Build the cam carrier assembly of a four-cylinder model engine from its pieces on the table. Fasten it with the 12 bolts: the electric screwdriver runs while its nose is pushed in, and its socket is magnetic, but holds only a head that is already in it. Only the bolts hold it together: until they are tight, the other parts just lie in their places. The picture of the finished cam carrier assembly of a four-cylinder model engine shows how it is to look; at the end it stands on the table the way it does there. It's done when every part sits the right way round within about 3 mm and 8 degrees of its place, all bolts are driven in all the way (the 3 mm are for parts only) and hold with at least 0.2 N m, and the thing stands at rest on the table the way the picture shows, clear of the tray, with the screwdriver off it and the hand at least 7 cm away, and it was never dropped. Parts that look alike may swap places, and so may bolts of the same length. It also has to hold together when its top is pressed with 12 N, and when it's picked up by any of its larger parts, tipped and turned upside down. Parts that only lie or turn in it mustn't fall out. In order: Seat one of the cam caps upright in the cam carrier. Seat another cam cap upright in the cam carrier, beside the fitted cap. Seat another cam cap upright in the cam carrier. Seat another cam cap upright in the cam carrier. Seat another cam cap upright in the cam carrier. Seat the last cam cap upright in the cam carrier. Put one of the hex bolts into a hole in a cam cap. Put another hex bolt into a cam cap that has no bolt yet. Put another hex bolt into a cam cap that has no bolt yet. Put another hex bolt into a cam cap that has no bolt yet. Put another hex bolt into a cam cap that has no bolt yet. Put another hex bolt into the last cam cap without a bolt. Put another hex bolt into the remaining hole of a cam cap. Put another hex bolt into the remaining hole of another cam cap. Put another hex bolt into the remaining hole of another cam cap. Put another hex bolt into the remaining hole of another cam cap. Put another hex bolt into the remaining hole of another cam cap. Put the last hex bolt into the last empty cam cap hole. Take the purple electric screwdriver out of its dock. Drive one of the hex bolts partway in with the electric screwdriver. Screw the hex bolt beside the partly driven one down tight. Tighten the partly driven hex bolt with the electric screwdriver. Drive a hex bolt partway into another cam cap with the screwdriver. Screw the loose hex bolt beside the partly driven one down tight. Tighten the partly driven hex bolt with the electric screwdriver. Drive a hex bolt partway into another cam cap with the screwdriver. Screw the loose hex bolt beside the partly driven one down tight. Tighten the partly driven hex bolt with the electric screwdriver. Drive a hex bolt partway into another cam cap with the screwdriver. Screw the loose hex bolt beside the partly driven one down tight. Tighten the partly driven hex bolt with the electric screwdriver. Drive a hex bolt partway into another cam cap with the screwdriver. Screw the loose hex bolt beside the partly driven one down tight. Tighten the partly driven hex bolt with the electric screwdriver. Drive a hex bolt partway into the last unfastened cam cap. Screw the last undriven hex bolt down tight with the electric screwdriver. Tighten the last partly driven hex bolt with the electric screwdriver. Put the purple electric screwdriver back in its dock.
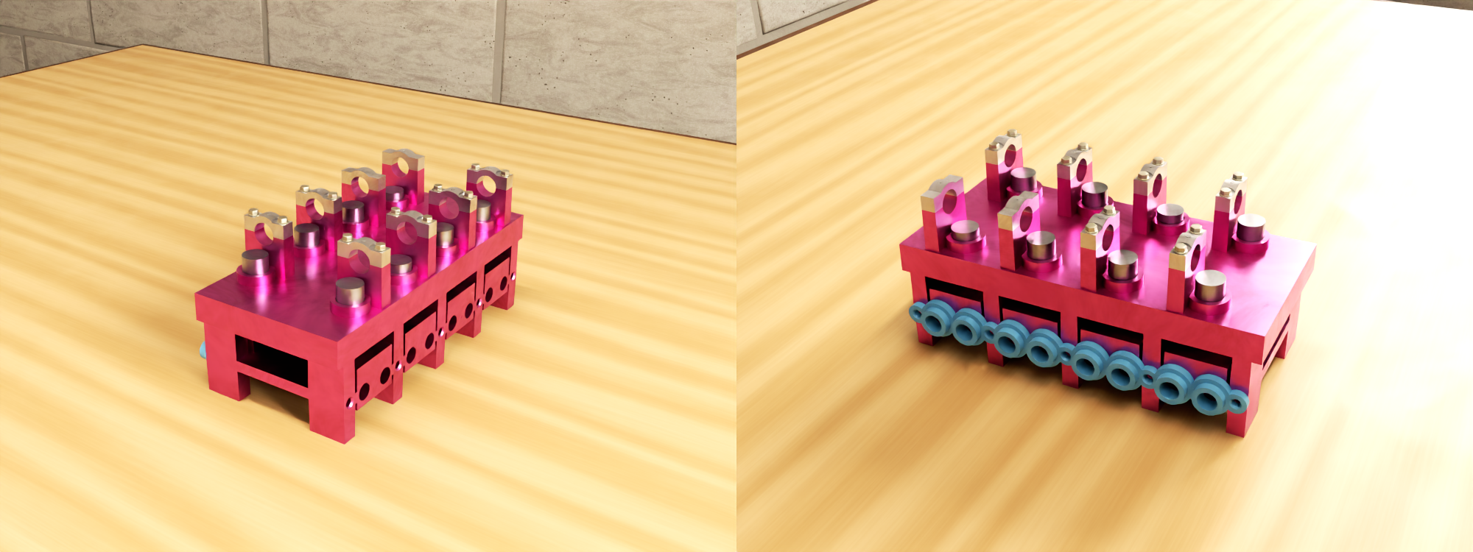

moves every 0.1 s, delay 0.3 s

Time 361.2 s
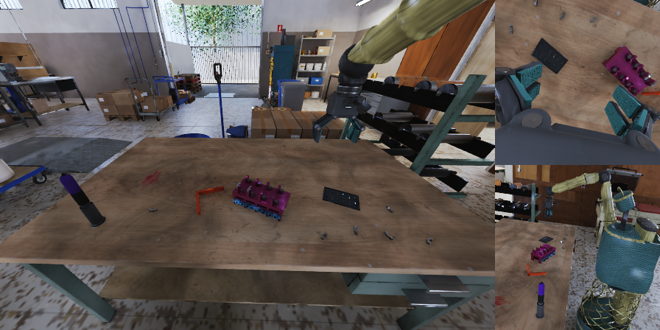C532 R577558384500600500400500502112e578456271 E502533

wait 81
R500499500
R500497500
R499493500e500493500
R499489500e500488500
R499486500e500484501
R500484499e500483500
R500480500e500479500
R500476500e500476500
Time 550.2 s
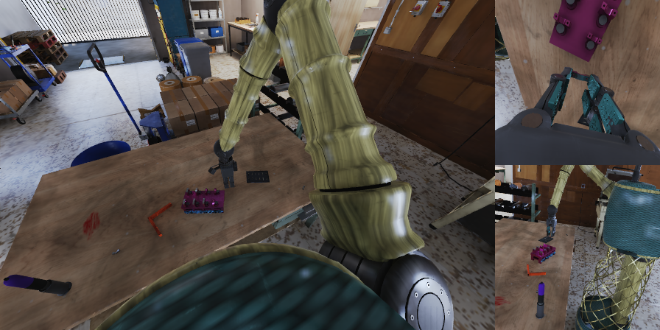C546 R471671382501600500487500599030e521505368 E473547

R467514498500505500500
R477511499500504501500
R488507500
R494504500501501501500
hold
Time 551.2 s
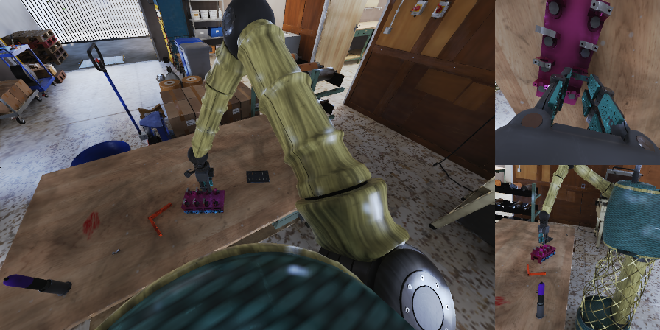C546 R450679381500600500498500600030e504514367 E473547

hold
hold
hold
hold
hold
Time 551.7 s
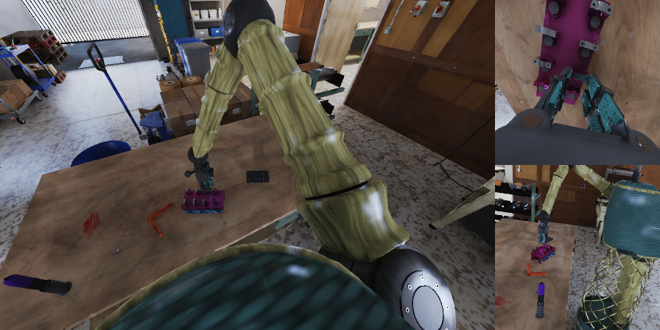C546 R450679381500600500498500600030e504514367 E473547

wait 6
R500501500
R501503500
R501505500
R500506500
R500506500
R500505500
R500504499
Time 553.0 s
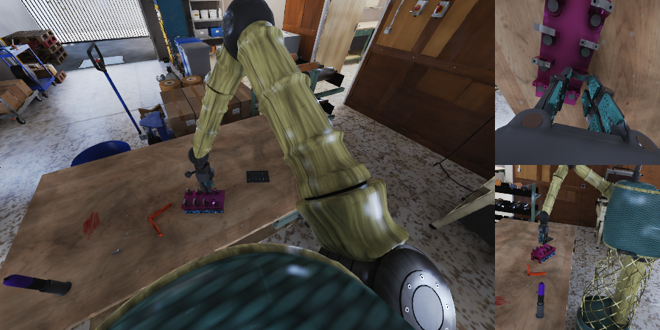C546 R450680381500600500498500600030e503516367 E473547

hold
R500502499
R500502500
hold
R500501500
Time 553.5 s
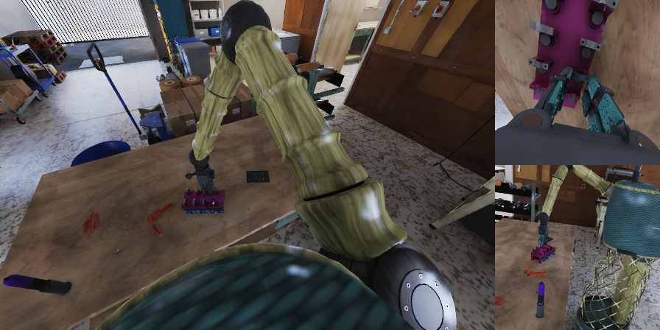C546 R450683381500600500498500600030e502517368 E473547

hold
R500501500
hold
hold
R499501499
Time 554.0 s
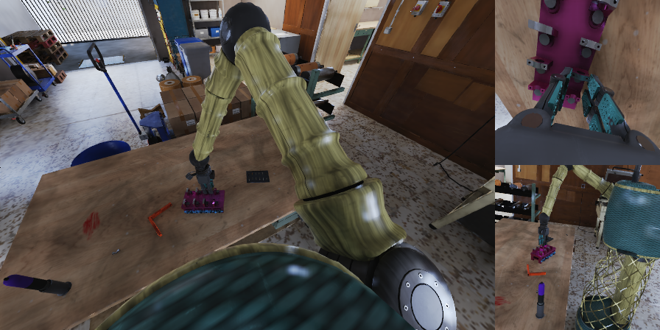C546 R450684381500600500498500600030e502518368 E473547

hold
R500500500
hold
hold
hold
hold
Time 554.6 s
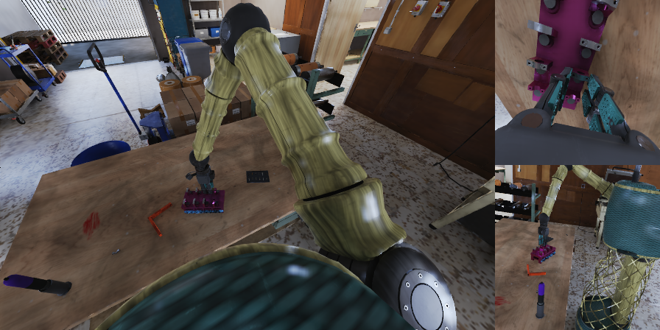C546 R450683381500600500498500600030e502518368 E473547

hold
hold
hold
R500500499500500500514
hold
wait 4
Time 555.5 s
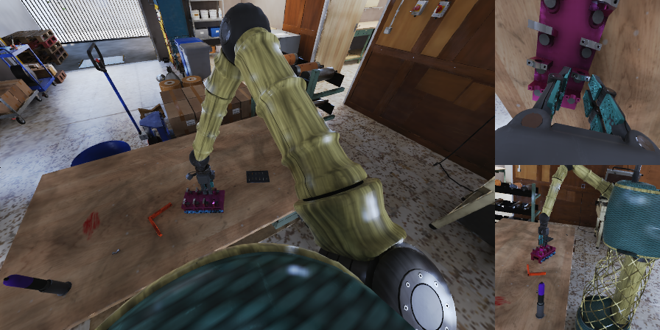C546 R450684381500600500498500600044e502518368 E473547

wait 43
R499499500
R499497500500499499500
R500492500
R502485500
R506479501
R513474502
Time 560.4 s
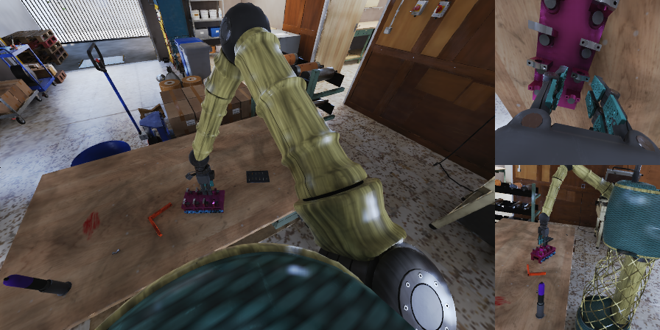C546 R450683381500600500498500600044e503517368 E473547

R521473502
R531476503e532477498
R540482505
R547491508e537487502
R550497509
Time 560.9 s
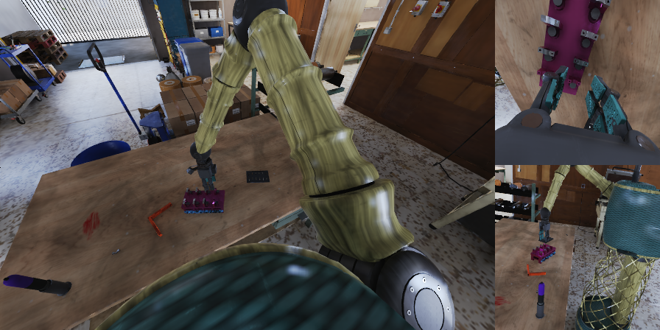C546 R457671382500600500498500600044e515506366 E473547

R553498508e537492502
R554498506
R554499505e536493500
R554500505
R553500507e538496499
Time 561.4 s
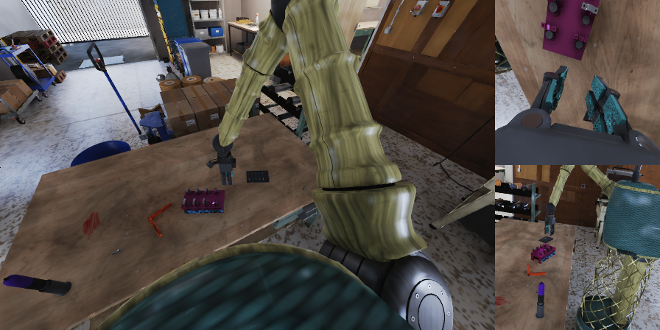C546 R486667386500600500497500600044e536501367 E473547

R553500507e539497498
R554500506e541498497
R554500506e543499497
R553500507e543501496
R553500509e545502493
